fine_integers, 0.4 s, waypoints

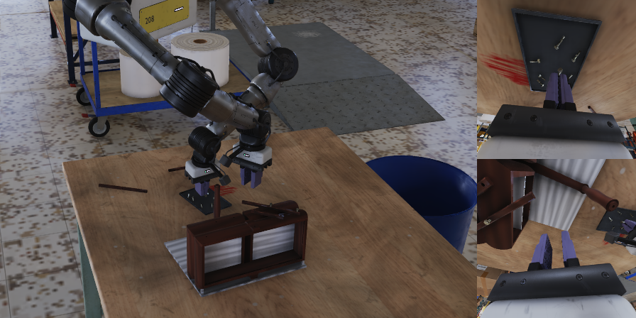R 389 -18 191, 0 -1 -100, -100 0 0, 20. L 152 77 39, -12 7 -99, -41 -91 -2, 2. Base. Camera 1321 -1506 1174, -49 74 -46, 83 56 2
38908,-1759,19146,22231,-22176,123,2003,15158,7719,3877,-30196,6499,2072,209,0,0,0

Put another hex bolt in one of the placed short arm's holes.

37302,-1114,18820,27247,-15579,59,2003,19406,5782,6992,-30040,5941,-4349,418,2,4,2
